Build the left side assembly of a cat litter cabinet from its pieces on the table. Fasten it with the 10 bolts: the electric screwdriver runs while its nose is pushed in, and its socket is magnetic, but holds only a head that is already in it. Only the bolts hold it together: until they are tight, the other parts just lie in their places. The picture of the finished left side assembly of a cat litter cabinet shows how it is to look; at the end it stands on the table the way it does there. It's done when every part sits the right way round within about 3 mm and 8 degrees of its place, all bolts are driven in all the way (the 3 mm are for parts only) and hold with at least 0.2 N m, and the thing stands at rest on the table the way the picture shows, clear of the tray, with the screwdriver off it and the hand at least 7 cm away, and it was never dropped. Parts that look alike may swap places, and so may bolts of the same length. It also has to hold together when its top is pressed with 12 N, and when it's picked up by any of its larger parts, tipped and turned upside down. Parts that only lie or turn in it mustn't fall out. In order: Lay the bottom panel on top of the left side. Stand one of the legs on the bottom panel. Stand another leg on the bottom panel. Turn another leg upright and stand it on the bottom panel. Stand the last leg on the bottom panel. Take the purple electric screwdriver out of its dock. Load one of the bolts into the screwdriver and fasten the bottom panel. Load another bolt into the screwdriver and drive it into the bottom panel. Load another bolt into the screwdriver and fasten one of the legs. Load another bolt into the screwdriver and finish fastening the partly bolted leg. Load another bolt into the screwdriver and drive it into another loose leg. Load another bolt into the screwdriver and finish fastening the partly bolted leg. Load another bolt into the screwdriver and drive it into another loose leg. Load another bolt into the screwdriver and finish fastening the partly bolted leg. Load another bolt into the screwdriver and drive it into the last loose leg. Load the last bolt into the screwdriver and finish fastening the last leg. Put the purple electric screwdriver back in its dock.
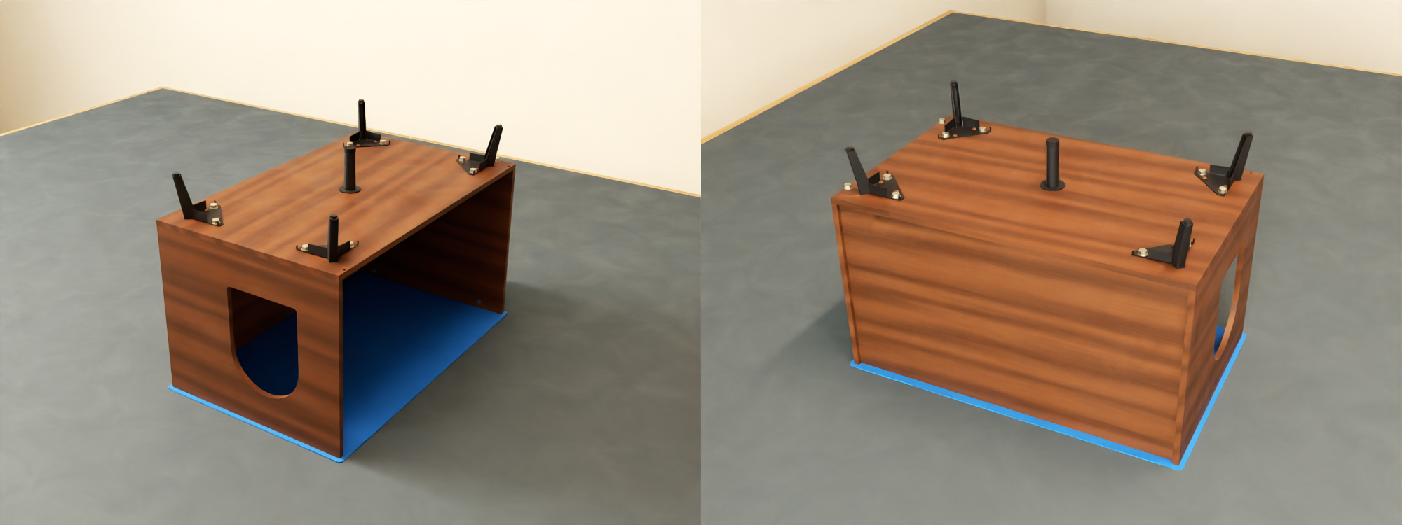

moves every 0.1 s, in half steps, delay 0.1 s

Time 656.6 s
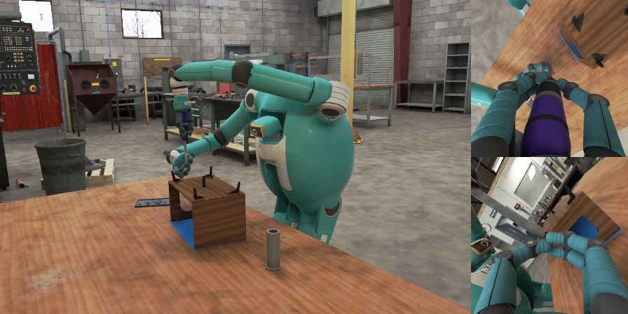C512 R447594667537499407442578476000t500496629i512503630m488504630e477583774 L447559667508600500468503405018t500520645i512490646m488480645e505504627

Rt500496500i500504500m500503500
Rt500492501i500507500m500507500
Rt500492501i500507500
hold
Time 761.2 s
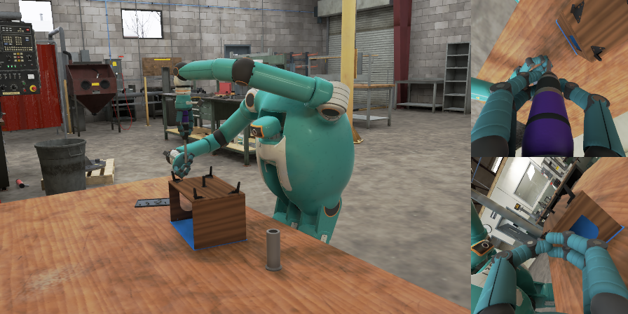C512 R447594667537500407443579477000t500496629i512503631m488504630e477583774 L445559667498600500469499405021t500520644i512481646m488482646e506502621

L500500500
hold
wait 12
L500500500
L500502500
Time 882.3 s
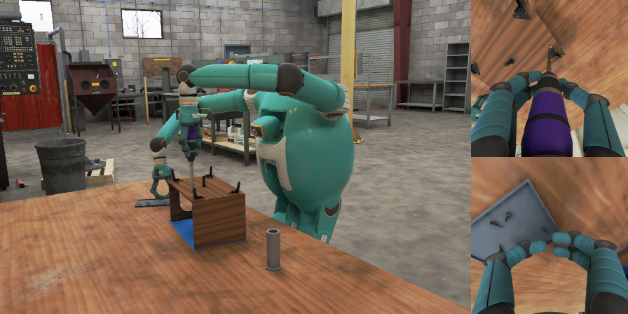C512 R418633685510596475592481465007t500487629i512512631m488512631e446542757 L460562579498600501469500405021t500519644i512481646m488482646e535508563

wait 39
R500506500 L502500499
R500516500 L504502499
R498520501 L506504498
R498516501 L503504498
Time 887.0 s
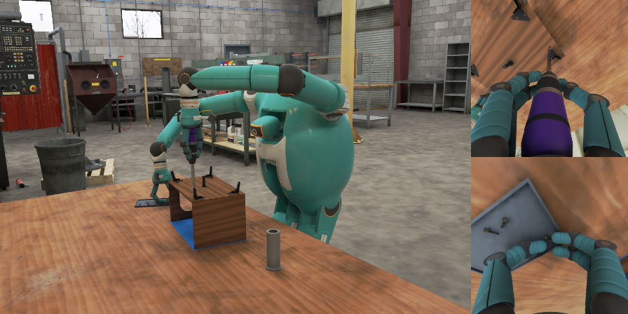C512 R418638685510596475592481465007t500488629i512511630m488512631e446545755 L461564578498600501469500405021t500519644i512481646m488482646e536508562

R501504502
hold
Rt500499502
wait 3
Rt500498502i500500501
hold
Rt500498503
Ri500501501
hold
L499498503
Rt500497502 L499500503
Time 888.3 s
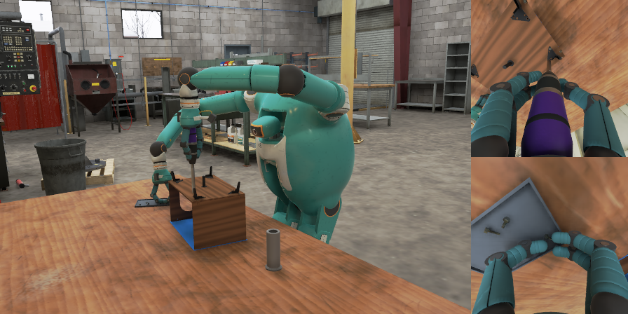C512 R418638685510596475592482465006t500488629i512511631m488512631e446545755 L461564578498600501469500405021t500519644i512481646m488482646e536509562

L500502500
L500504500
Ri500501500 L500504500
Rt500497503 L500502500
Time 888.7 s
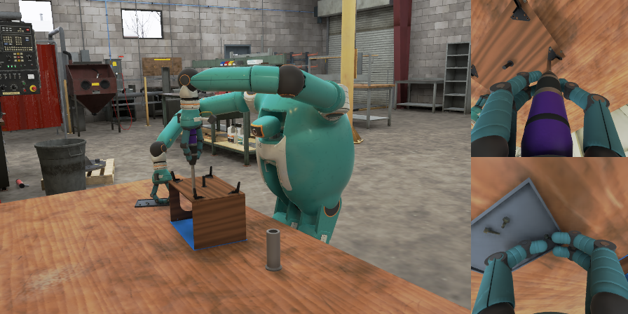C512 R418638685510596475592482465006t500488629i512511631m488512631e446545755 L461565578498600501469500405021t500519644i512481646m488482646e536509562

hold
Rt500496503
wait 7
Rt500496503
hold
hold
hold
L498500501
L497502499
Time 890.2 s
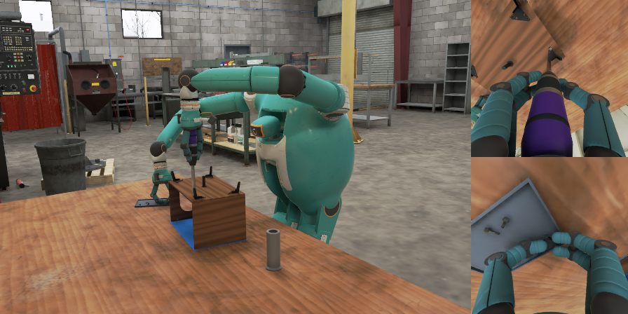C512 R418638685510596475592482465007t500488629i512512631m488512631e446545755 L461565578498600501469500405021t500519644i512481646m488482646e536509562

Rt500495503 L497504499
hold
R501506502 L500500500500508500500
L500500500500530500500
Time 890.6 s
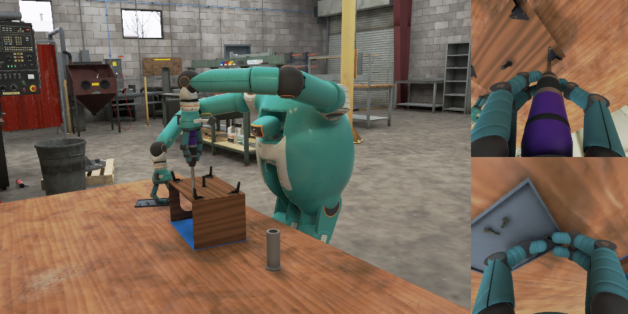C512 R418638685510596475592482465007t500487629i512511631m488512631e446545755 L461566578498600501468500405021t500519644i512481646m488482646e535510562

L500500500500532500500
L500500500500496500500
L500500500500460500500
L500500500500444500500
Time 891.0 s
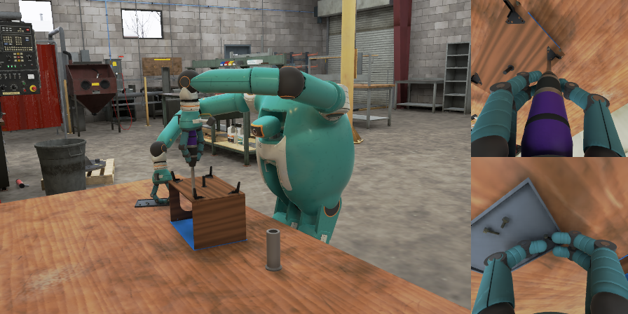C512 R418638685510596475592482465007t500487629i512511631m488512631e446545755 L461566578497600501463500407021t500519644i512481646m488482646e536510562

L500500500500460500500
L498500501500504500500
L497500499500540500500
L497500499500556500500
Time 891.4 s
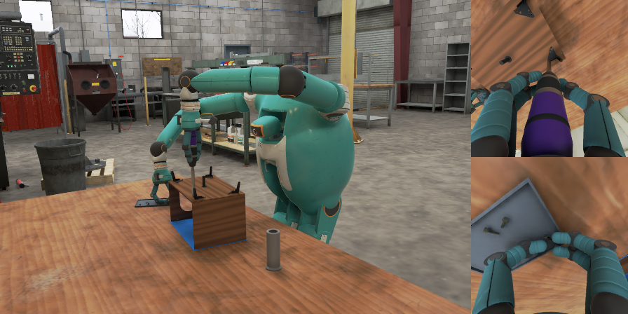C512 R418638685510596475592482465007t500487629i512511631m488512631e446545755 L461566578497600501475500403021t500519644i512481646m488482646e536509562

L500500500500540500500
L500500500500496500500
L500500500500468500500
L498500501500476500500
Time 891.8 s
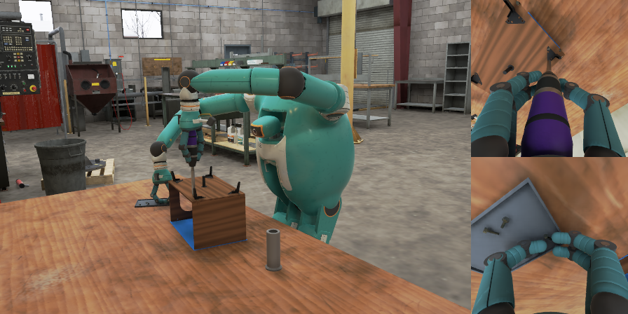C512 R418638685510596475592482465007t500487629i512511631m488512631e446545755 L461566578497600501462500407021t500519644i512481646m488482646e536510561

L498500501500492500500
hold
Rt500496504i500502501
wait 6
Rt500495503 L500498500
L499496498
Ri500502500
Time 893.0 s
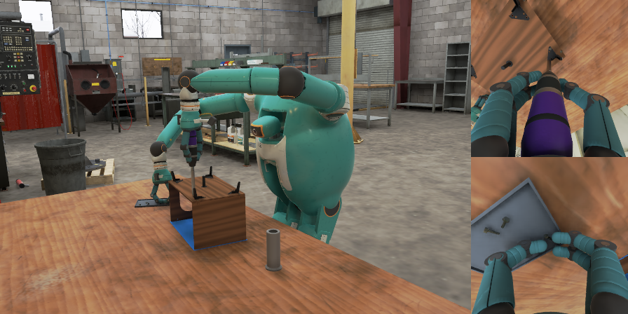C512 R418638685510596475592482465007t500488630i512512631m488512631e446545755 L461566578497600501469500405021t500519644i512481646m488482646e536510562

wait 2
Rt500495504 L500498500
L500500500
Ri500501501 L500502500
L500502500500512500500
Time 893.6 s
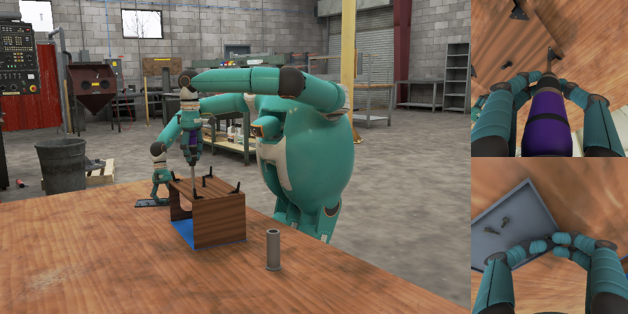C512 R418638685510596475592482465007t500487629i512512630m488512631e446545755 L461566578497600501469500405021t500519644i512481646m488482646e536510561

L500500500500534500500
L501500502
L499502503500486500500
L498500501500454500500
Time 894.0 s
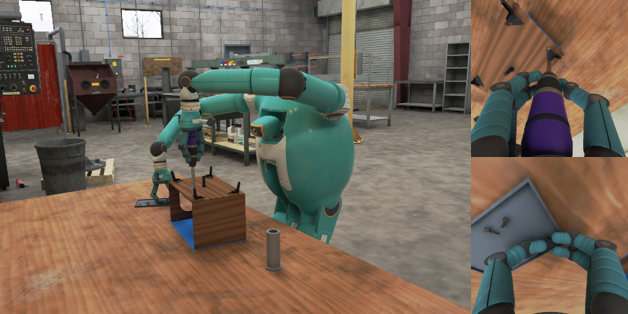C512 R418638685510596475592482465007t500487630i512511630m488512631e446545755 L461566578497600501455500411021t500519644i512481646m488482646e536510561

Rt500495503 L497500499502444499500
L499500498502470499500
L500500500500514500500
Ri500502501 L500500500500544500500
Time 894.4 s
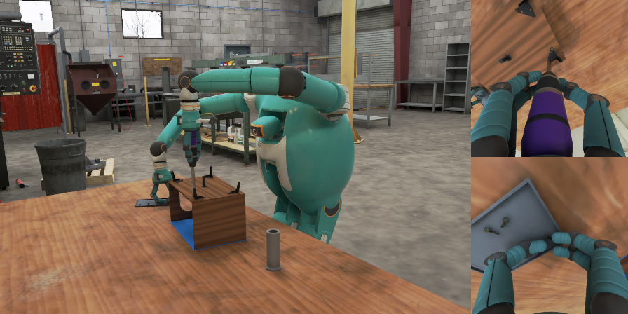C512 R418638685510596475592482465007t500487630i512511630m488512631e446545755 L461566578497600501483500401021t500519644i512481646m488482646e536510562

L501500502500554500500
L499500503
L498500501500488500500
L497500499500468500500
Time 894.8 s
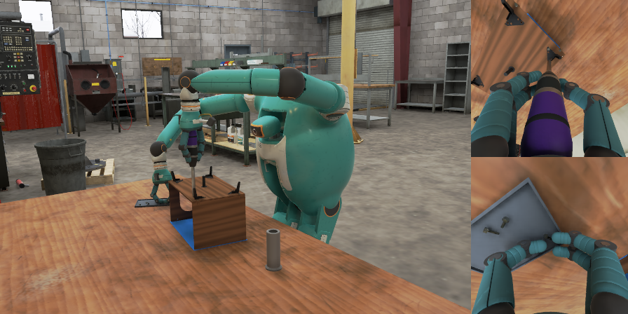C512 R418638685510596475592482465007t500487629i512511630m488512631e446545755 L462566578497600501455500411021t500519644i512481646m488482646e536511561

Ri500502502 L498500501500480500500
hold
hold
Rt500496503
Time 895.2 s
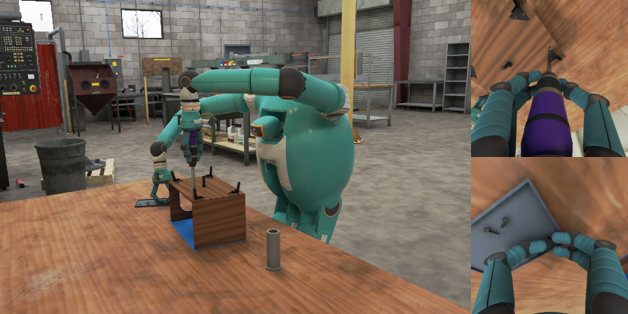C512 R418638685510596475592482465007t500487630i512511631m488512631e446545755 L461566578497600501468500405021t500519644i512481646m488482646e536510561

Ri500502501
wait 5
L500504500
L500508500
L499510498
Ri500502500 L499510498
L500510500
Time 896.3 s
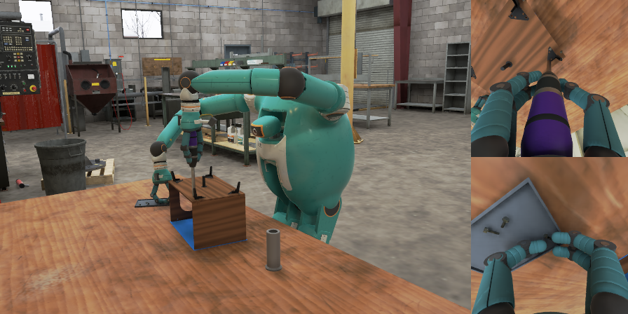C512 R418638685510596475592482465007t500487630i512511631m488512631e446545755 L461567578497600501468500405021t500519644i512480646m488482646e536511561

L500510500
hold
Rt500497503
Ri500502501
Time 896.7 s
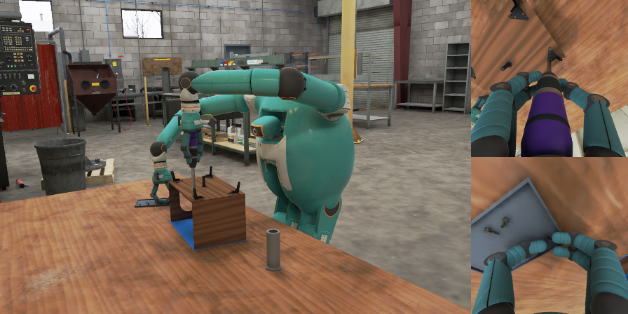C512 R418638685510596475592482465007t500487629i512512630m488512631e446545755 L461567578497600501468500405021t500519644i512481646m488482646e536511561

hold
Lm500521491
L499510498
Rt500498502i500500501m500498500
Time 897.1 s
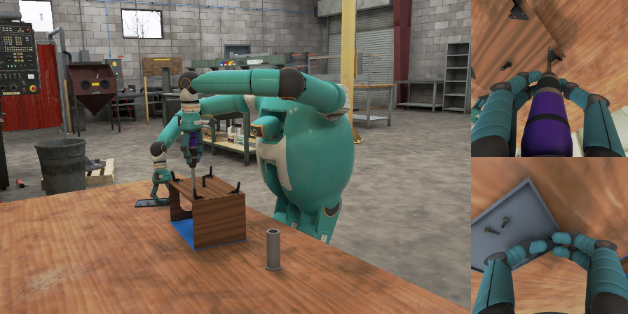C512 R418638685510596475592482465007t500487629i512512630m488512631e446545755 L461567578497600501468500405021t500519644i512481646m488482646e536511561

Rt500501500i500499500
Rt500503499i500497499m500497499
Rt500505498i500496498m500496498 L500510500
Rt500504498i500496498
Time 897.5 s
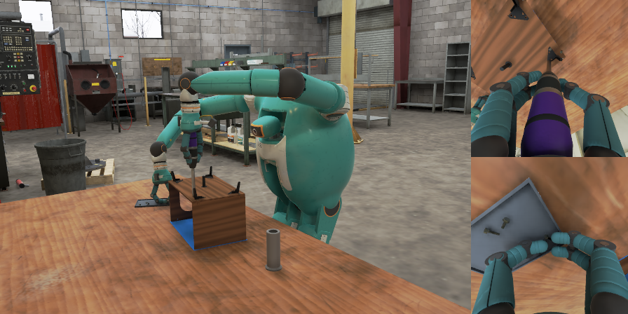C512 R418638685510596475592482465003t500490628i512510630m488509630e446545755 L461567578497600501468500405021t500519644i512480646m488482646e536511561

Rt500503499i500497499m500497499 L500510500
Rt500502499
Ri500498500m500498500
Rt500502500 L500512500
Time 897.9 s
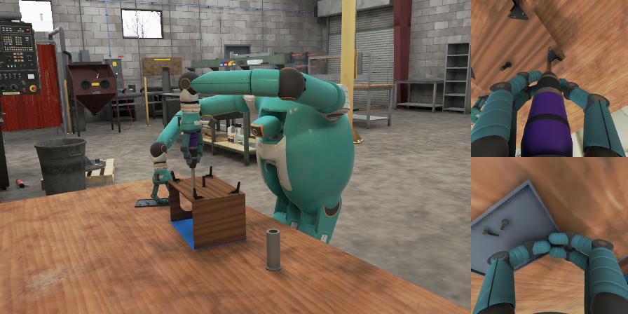C512 R418638685510596475592481465000t500492627i512507629m488506629e446545755 L461567578497600501468500405021t500519644i512480646m488482646e536511561

Rt500503499
Ri500497499m500499499
R499500498m500498499
R499498498i500496499 L500512500
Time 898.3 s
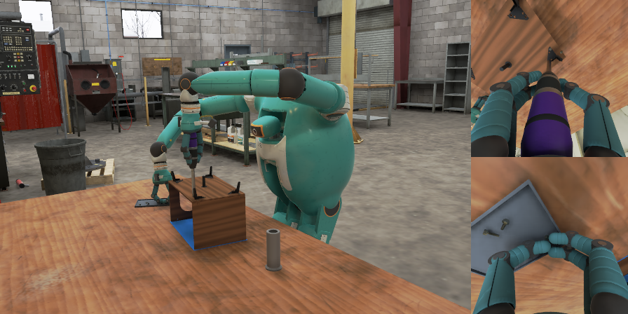C512 R418638686510596475592481465000t500493628i512507629m488505629e446545755 L461568578497600501468500405021t500519644i512480646m488482646e536511561

R499492498m500499500
R499486498
R497482499t500503499m500499500
R497480499t500503499
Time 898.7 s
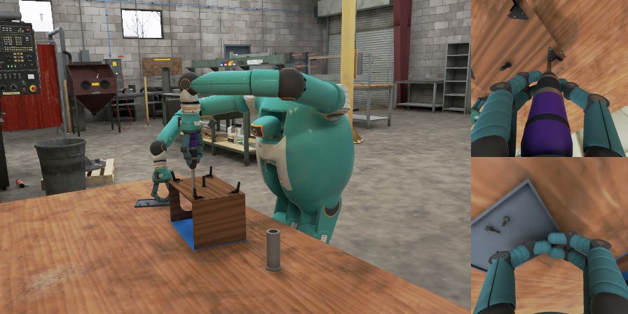C512 R418636685510596475592481465000t500494628i512505629m488504629e446544756 L461568578497600500468500405021t500519644i512480646m488482646e536511561

R499484498t500502500i500499500m500499500 L499512498
Rt500501500
Rm500499500 L500512500
hold
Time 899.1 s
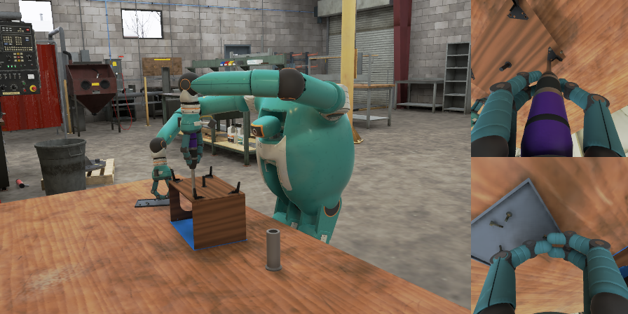C512 R418634685510596475592481465000t500495628i512505629m488504629e446543756 L461568578497600501468500405021t500519644i512480646m488482646e536511561

hold
hold
hold
hold
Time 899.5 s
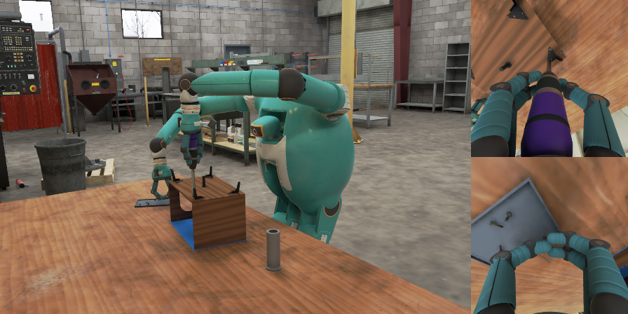C512 R418634685510596475592481465000t500495628i512505629m488504629e446543756 L461568578497600500468500405021t500519644i512480646m488482646e536511561

R500492500
R500476500 L500512500
R501458497498496501500
R502440496496490501500
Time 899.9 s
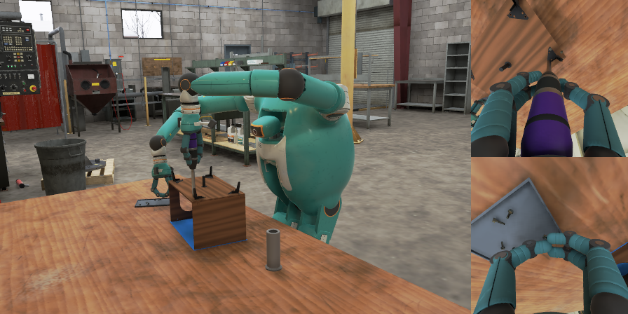C512 R418630685510596475592482465000t500495628i512505629m488504629e446541757 L461568578497600500468500405021t500519644i512480646m488482646e536511561

R507434493487476502500
R513440491476456506500
R522456490466442510500 L500512500
R523468488459434514500
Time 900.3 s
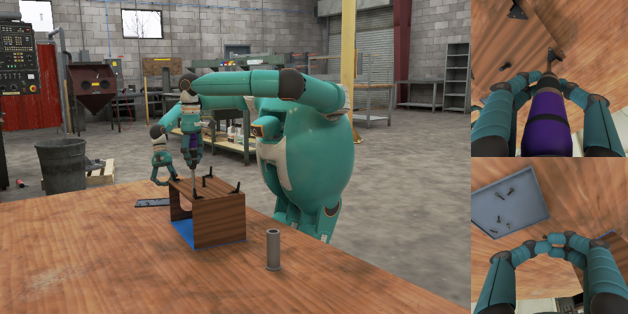C512 R420617683513593465598482490000t500495628i512505629m488504629e448536762 L461568578497600501468500405021t500519644i512480646m488482646e536511561

R523478488456432521500
R524482489454434525500
R526482488452438529500
R525482486450440533500 L500512500502500499500
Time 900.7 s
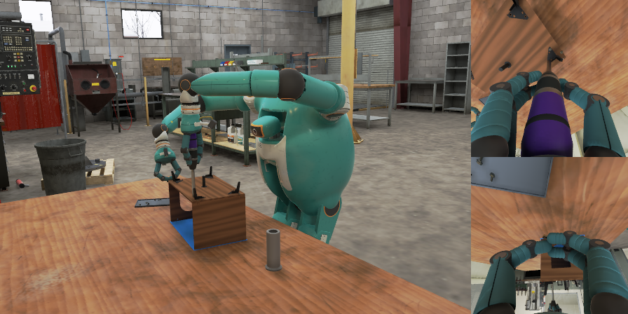C512 R426612681521581446592503540000t500495628i512505629m488504629e452538769 L461568578497600501469500405021t500519644i512480646m488483646e536512561

R523482485449442535500
R524482482449446538500
R525482484446448542500
R526482485446452545500e521542517
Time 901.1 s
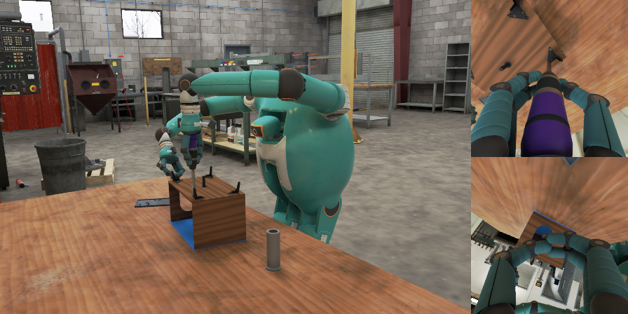C512 R431607677528564428563545564000t500495628i512505629m488504629e457545775 L461568578497600501469500405021t500519644i512480646m488483646e536512561

R526482485445458548500
R523482485443462549500
R522480483443466551500
R524482482442470554500
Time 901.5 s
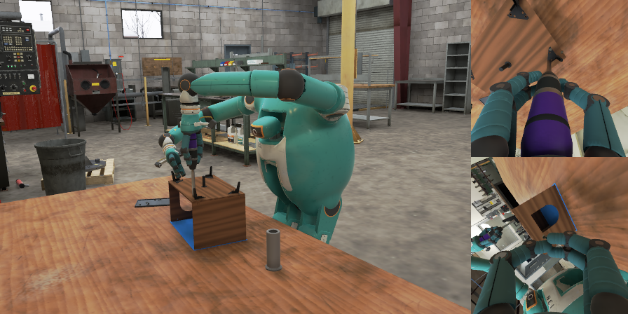C512 R437602673533542416521584550000t500495628i512505629m488504629e462555778 L461568578497600501469500405021t500519644i512480646m488483646e535512561

R527482483442474554500
R525482484442480557500 L500510500
R523482485442484557500 L500512500
R522484486444490553500
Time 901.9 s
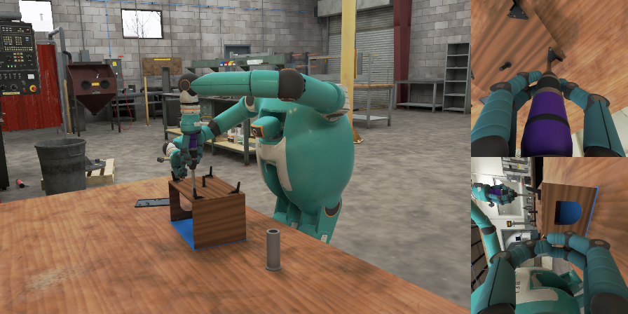C512 R443597670536518409476597510000t500495628i512505629m488504629e470570778 L461568578497600501469500405021t500520644i512481646m488483646e535512561

R517488486453494545500
R514492489467496533500
R509494492478498521500
R503498498489500509500
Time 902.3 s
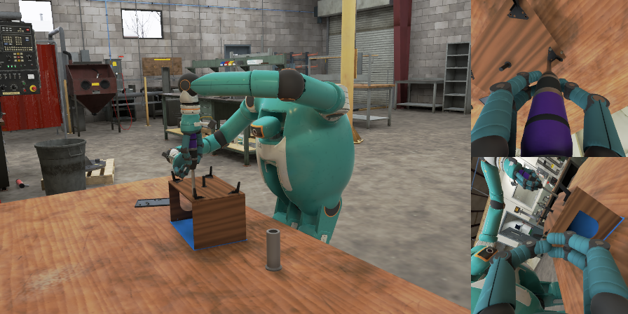C512 R446594667537501407449584480000t500495628i512505629m488504629e477584774 L461568578497600501469500405021t500519644i512480646m488483646e535512561

hold
hold
hold
hold
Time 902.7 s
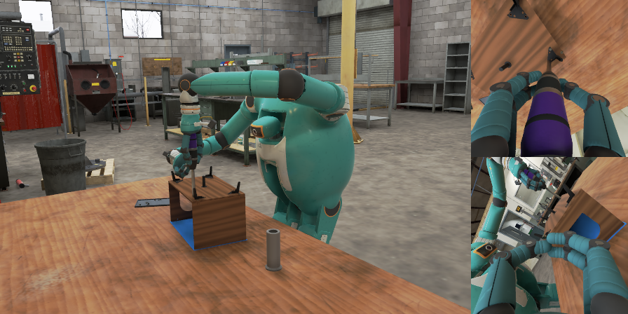C512 R447594667537499407447582478000t500495628i512505629m488504629e478586773 L461568578497600501469500405021t500519644i512480646m488483646e535512561

hold
hold
hold
L500502500
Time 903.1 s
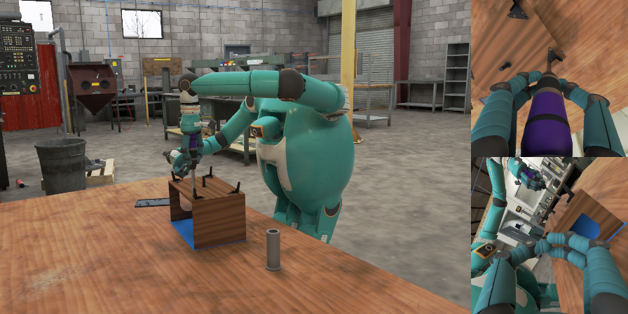C512 R447594667537499407447582478000t500495628i512505629m488504629e478586773 L461568578497600501469500405021t500519644i512480646m488483646e535512561

L499492498
L499480498
L499466498
L500440500
